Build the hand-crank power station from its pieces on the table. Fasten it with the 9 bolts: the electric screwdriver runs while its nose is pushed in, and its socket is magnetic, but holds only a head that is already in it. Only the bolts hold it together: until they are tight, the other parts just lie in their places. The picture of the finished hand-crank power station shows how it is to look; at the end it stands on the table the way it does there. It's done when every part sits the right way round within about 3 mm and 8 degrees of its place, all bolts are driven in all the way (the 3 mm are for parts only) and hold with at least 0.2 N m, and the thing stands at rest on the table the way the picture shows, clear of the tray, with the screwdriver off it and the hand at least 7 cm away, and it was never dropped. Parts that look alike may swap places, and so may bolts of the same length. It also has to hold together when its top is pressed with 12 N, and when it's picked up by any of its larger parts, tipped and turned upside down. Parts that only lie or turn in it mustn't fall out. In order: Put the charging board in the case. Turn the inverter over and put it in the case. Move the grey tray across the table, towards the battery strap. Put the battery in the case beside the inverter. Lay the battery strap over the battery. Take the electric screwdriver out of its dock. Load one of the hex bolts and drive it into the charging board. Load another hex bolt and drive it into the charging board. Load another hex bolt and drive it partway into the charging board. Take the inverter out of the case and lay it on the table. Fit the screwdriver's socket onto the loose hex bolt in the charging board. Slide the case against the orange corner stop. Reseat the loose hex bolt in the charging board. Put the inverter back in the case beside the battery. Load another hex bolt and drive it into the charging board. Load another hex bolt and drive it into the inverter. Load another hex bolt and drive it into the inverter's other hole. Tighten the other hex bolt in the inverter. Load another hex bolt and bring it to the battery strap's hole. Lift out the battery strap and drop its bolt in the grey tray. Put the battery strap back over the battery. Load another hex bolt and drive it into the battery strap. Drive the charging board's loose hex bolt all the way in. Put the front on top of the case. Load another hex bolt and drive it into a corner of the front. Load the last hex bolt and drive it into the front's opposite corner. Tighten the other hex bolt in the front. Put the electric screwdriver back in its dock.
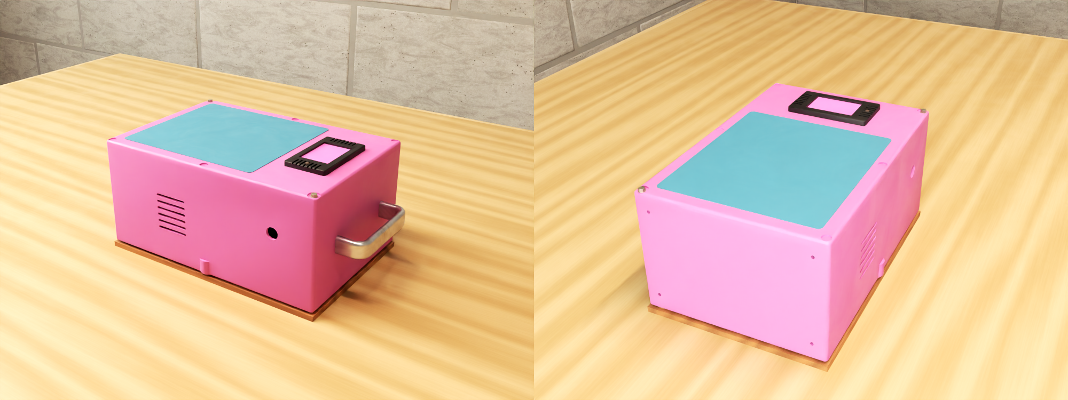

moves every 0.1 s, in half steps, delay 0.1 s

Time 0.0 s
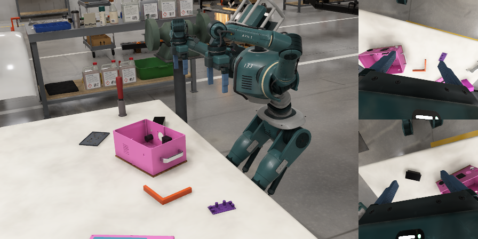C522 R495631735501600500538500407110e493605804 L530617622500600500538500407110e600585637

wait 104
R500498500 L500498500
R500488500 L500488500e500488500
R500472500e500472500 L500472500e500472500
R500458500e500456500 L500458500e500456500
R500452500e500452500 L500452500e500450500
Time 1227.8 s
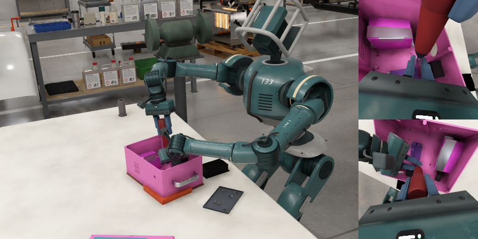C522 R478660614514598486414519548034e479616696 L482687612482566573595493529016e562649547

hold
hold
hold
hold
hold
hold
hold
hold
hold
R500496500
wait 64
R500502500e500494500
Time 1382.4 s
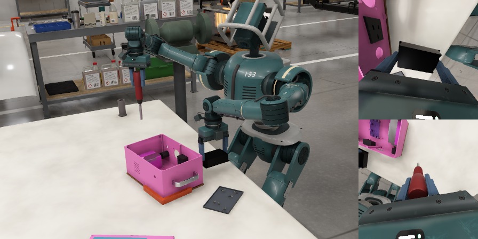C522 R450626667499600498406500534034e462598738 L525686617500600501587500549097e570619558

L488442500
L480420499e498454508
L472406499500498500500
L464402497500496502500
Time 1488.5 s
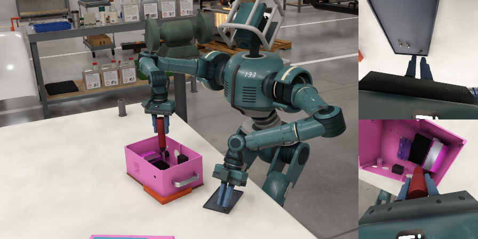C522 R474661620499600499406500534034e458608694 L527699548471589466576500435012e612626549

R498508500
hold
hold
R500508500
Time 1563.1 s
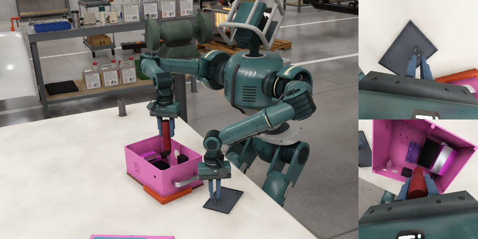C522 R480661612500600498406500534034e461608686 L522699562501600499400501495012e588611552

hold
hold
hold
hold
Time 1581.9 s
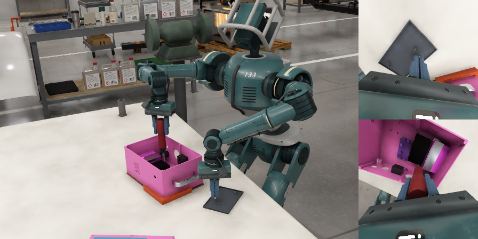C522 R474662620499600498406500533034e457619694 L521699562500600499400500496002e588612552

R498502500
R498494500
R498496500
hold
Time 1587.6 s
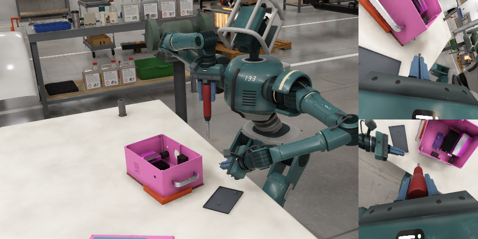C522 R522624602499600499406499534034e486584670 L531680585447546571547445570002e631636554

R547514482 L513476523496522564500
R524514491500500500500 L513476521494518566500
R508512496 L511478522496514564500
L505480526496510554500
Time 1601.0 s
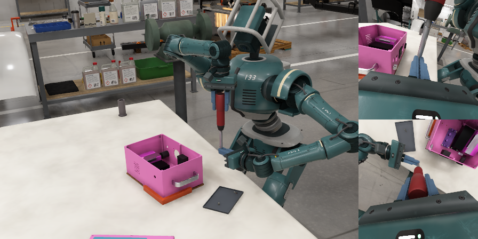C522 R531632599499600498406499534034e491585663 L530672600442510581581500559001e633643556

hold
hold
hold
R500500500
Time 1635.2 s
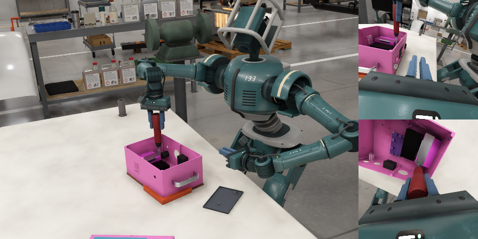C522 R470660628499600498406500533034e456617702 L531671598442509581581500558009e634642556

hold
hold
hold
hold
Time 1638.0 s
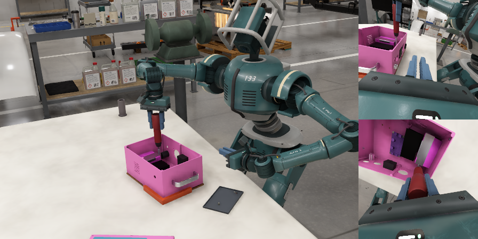C522 R469660628500600499406500533034e456617702 L531671598442509581581500558009e634642556

R500492500
R500490500
R500488500
R498490500
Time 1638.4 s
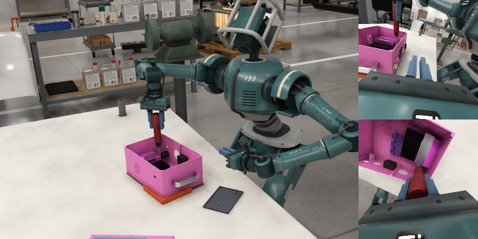C522 R469659628500600498406500533034e456617702 L531671598442509581581500558009e634642556

R500492500
R502492500
R502492500
R504486502
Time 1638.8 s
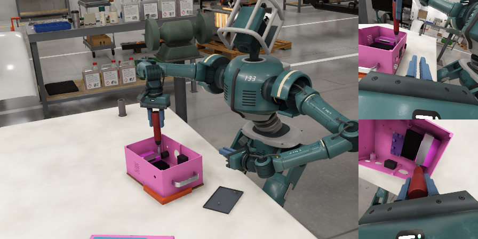C522 R470657628500600498406500533034e456616702 L531671598442509581581500558009e634642556

R506478504498500502500
R508466506
R508454504
R506436502e510462494
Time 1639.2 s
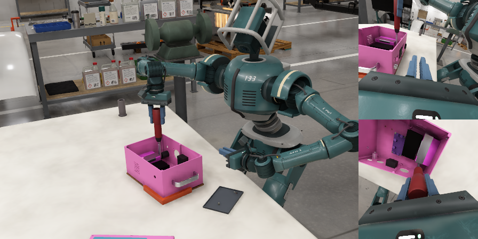C522 R471653629498600497406499533034e456614703 L531671598442509581581500558009e634642556

R504422500e516440497
R504410500e524422499
R502406500e530420499
R502428502e526438501
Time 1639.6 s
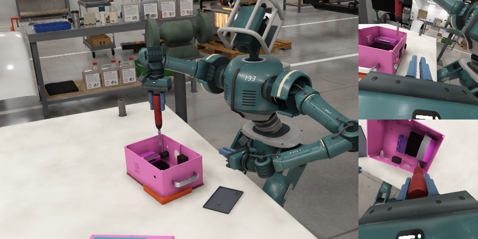C522 R472638629499600497406500533034e459602702 L531671598442509581581500558009e634642556

R502452502
R500476502
hold
hold
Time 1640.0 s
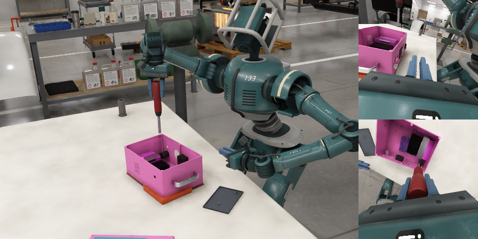C522 R472627629499600497406500533034e463594702 L531671598442509581581500558009e634642556

hold
hold
hold
hold
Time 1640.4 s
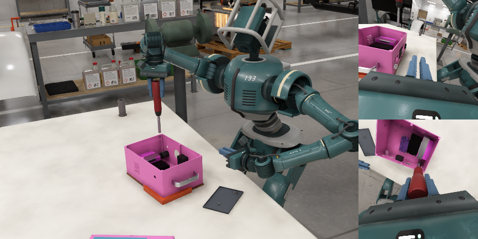C522 R472627629499600497406500533034e463594702 L531671598442509581581500558009e634642556

hold
hold
hold
hold
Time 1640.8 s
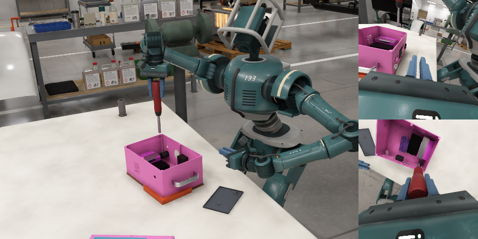C522 R472627629499600497406500533034e463594702 L531671598442509581581500558009e634642556

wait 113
R498498504 L496498502496500502539
R491498514 L484494505486502503500
R481498529e499496530 L466486511470504507500
R468498551e500490554 L443478518450508512500
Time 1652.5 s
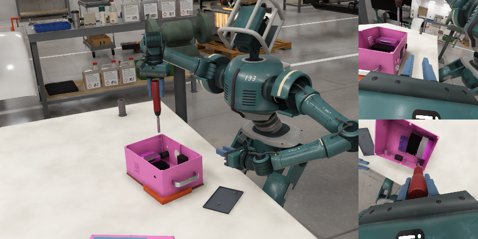C522 R471627631499600497406500533034e463594703 L529670599442513581582505557027e633642555

R460496567 L425474523437514516500
R453496576 L411474525433518516500
R449496582502502500500 L403480526433522516500
R449496584e503508574 L401486530433524514500e364442489
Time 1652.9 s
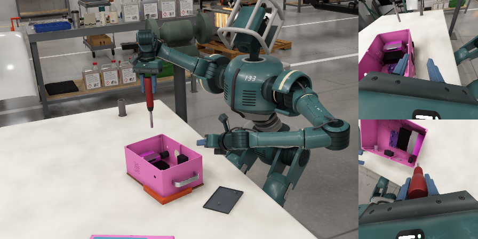C522 R462627645499600497406500533034e462595716 L512665603448543574585537538048e618638550

R449496582e511502574 L401492532438528512500
R449496582 L401494528440532510500
R449498578 L399500526440534506500
R451498574e512512552 L401502528442538504500
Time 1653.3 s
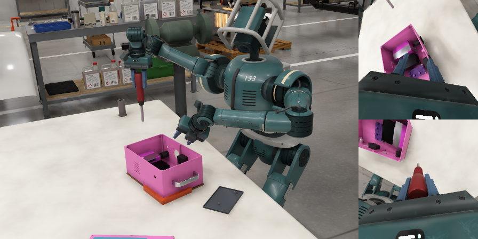C522 R451626663499600498406500534034e463598732 L491663610459570559585552498048e588626551

R460496561 L403504530444542500500
R474496541e509502528 L407508527444546498500e366456595
R487498524 L411512525446548496500
R496498510 L417516519450550492500
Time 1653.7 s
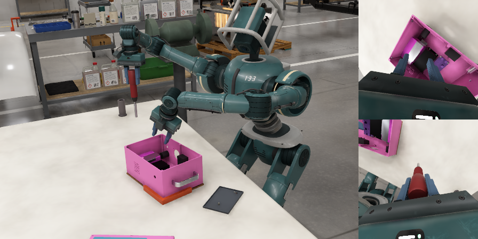C522 R443626674499600498406500534034e465600741 L470664616474590536577541452048e558616567

R500498502 L433516516456544490500
L456510512470532491500
R502498500500500498500 L476506505482520495500
hold
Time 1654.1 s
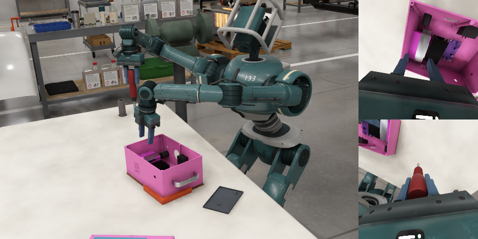C522 R443626675499600498406500534034e465600742 L458666619488598516561520423048e538614591

L498502500498502500500
hold
hold
hold
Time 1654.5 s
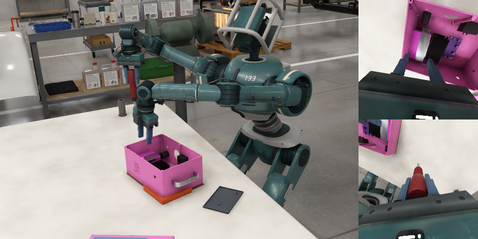C522 R443626675500600498406500534034e465600742 L457667619489598514560518422048e536614594

hold
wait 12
L502504500
L502510500
L502520500
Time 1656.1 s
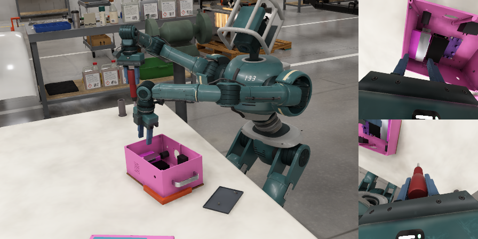C522 R443626675500600498406500534034e465600742 L457667619489598514560518422048e537614594

L502530502500500498500
L502538502
L502538502
L502532502502500500500
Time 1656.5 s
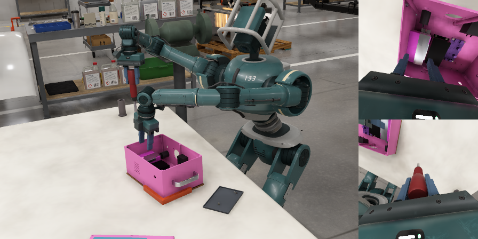C522 R443626675500600498406500534034e465600742 L458674619489598514560517422048e536617593

L502520502
L500510502
L500504500
hold
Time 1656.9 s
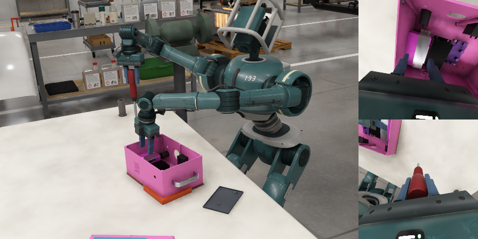C522 R443626675500600498406500534034e465600742 L458678620489598515560518422048e536620593

hold
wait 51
L500500500500502500462
L504500502
L510502504
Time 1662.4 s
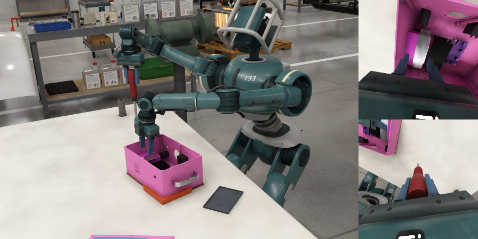C522 R443626675500600498406500534034e465600742 L458678620490598515559518421041e536620593

L518504509
L528506513502500502500
L537506519
L543508524
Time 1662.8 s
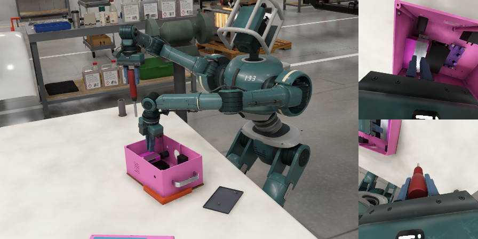C522 R443626675500600498406501534034e465600742 L462679622489598515559519421010e538619589

L541510524502502500500
L537512519504502502500
L529514515e513494482
L518520513
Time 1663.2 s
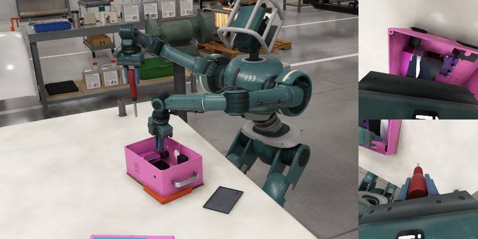C522 R443626675500600498406501534034e465600742 L471681627487598517558521421010e543618583

L508518508
L502516506
hold
hold
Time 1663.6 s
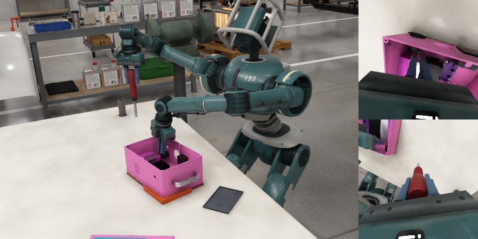C522 R443626675500600498406500534034e465600742 L472685628488598517558521421010e543618582

R500498500 L500500500
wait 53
L500496498
L502490498500500500538
L498486496
L494484494
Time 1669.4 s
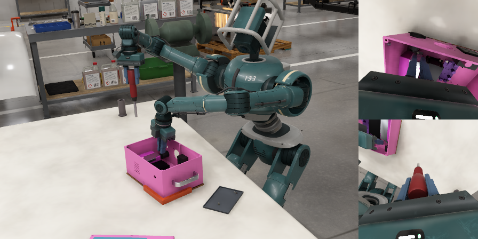C522 R443626675500600498406500534034e465600742 L472684628488598517558521421013e543618582

L484486489
L477488483498498498500
L469494481
L463496481
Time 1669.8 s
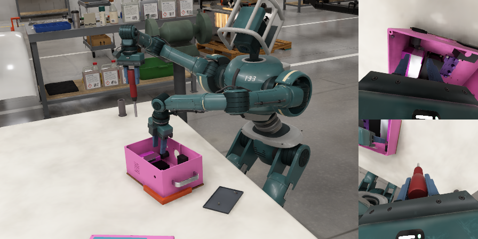C522 R443626675500600498406500534034e465600742 L469681626488598517558521421048e542618583

L461498479498500498500
L463500479496498500500
L471504483
L478508487498500500500
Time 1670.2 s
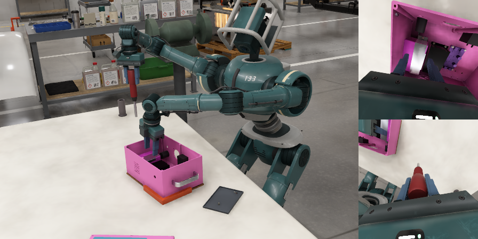C522 R443626675500600498406500534034e465600742 L461681621489598515559519422048e538620589

L486506491
L492504498
L498502498
hold
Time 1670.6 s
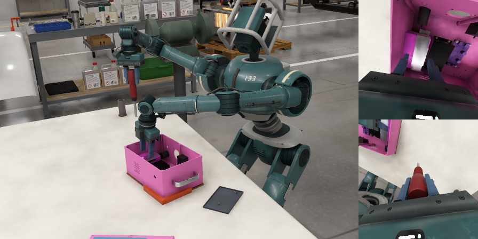C522 R443626675500600498406500534034e465600742 L458682619490598515559518422048e536622593

L500502500
L500506500
L500510500
L500514500
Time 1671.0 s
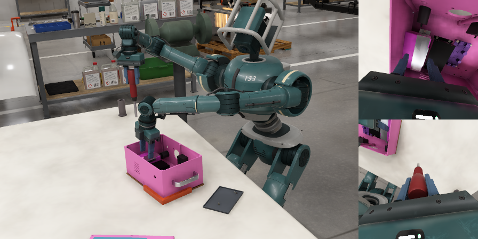C522 R443626675500600498406500534034e465600742 L458683619489598515559518422048e536622592

L500512500
L502510500
hold
hold
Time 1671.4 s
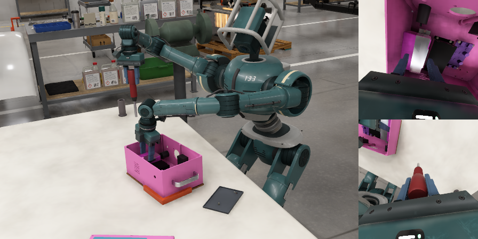C522 R443626675500600498406500534034e465600742 L458685619489598515559518422048e536624592

hold
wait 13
L500504500500498500500
L498506500
L498508502
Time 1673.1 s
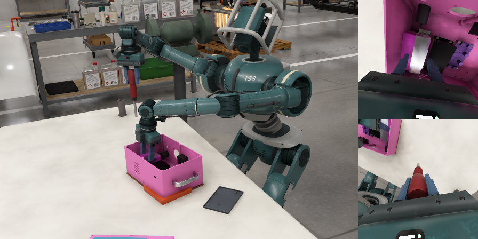C522 R443626675500600498406500534034e465600742 L458686619489598515560518422048e536624592

L500506502
L502506502
L502506500
L500506500
